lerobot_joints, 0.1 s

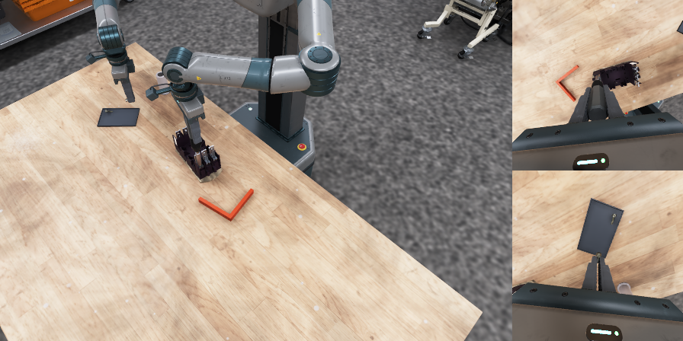R joints 63 30 -75 98 -114 92 98, 601 -127 85, 3 2 -100, -55 -84 -3, 5. L joints 85 49 -86 101 87 -92 -143, 610 295 223, -2 1 -100, -26 -97 0, 29. Torso joints 751. Base. Camera 1005 968 1083, -41 -42 -81, -72 70 0
{"right_j1.pos": 62.6, "right_j2.pos": 29.6, "right_j3.pos": -74.8, "right_j4.pos": 98.3, "right_j5.pos": -114.4, "right_j6.pos": 92.2, "right_j7.pos": 97.7, "right_grip.pos": 4, "left_j1.pos": 84.9, "left_j2.pos": 48.6, "left_j3.pos": -85.9, "left_j4.pos": 101.1, "left_j5.pos": 86.9, "left_j6.pos": -91.7, "left_j7.pos": -142.7, "left_grip.pos": 23, "t1.pos": 750.9, "forward.pos": 0.0, "left.pos": 0.0, "turn_left.pos": 0.0}

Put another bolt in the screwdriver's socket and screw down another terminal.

{"right_j1.pos": 66.8, "right_j2.pos": 28.0, "right_j3.pos": -73.2, "right_j4.pos": 103.5, "right_j5.pos": -111.6, "right_j6.pos": 94.6, "right_j7.pos": 94.8, "right_grip.pos": 0, "left_j1.pos": 84.8, "left_j2.pos": 48.7, "left_j3.pos": -85.8, "left_j4.pos": 101.2, "left_j5.pos": 86.9, "left_j6.pos": -91.5, "left_j7.pos": -142.7, "left_grip.pos": 0, "t1.pos": 750.8, "forward.pos": 0.0, "left.pos": 0.1, "turn_left.pos": 0.0}
